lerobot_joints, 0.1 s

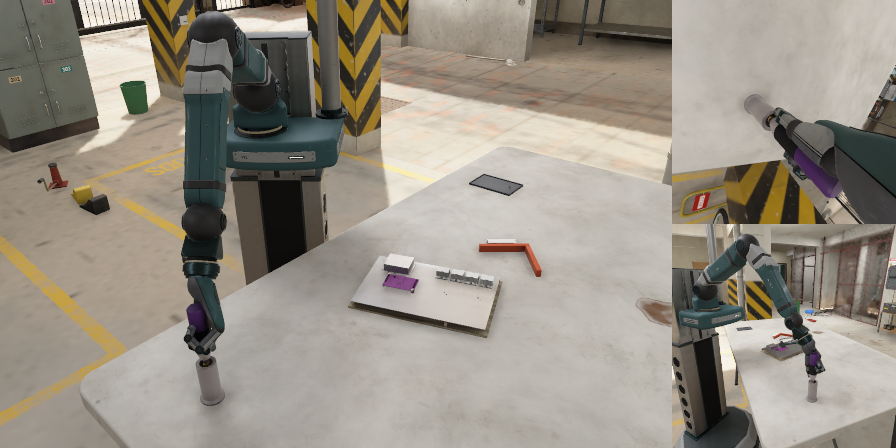R joints 0 52 97 -7 -107, 708 -31 147, 64 -57 -52, 18 76 -62, 0, tips 72 92 78, 22 48 84, 5 41 72. Torso joints 716. Base. Camera 1451 352 815, -87 -10 -48, -10 99 -4
{"j1.pos": -0.5, "j2.pos": 52.1, "j3.pos": 96.6, "j4.pos": -6.9, "j5.pos": -107.5, "grip.pos": 0, "thumb_x.pos": 71.9, "thumb_y.pos": 91.9, "thumb_z.pos": 78.1, "index_x.pos": 21.8, "index_y.pos": 48.3, "index_z.pos": 84.1, "middle_x.pos": 4.8, "middle_y.pos": 40.9, "middle_z.pos": 71.9, "t1.pos": 716.0, "forward.pos": 0.0, "left.pos": 0.0, "turn_left.pos": 0.0}

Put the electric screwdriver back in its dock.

{"j1.pos": -0.5, "j2.pos": 52.6, "j3.pos": 96.3, "j4.pos": -6.9, "j5.pos": -107.4, "grip.pos": 0, "thumb_x.pos": 64.0, "thumb_y.pos": 95.6, "thumb_z.pos": 79.5, "index_x.pos": 21.9, "index_y.pos": 47.4, "index_z.pos": 78.2, "middle_x.pos": 5.0, "middle_y.pos": 43.2, "middle_z.pos": 65.5, "t1.pos": 716.1, "forward.pos": 0.3, "left.pos": 0.0, "turn_left.pos": 0.0}
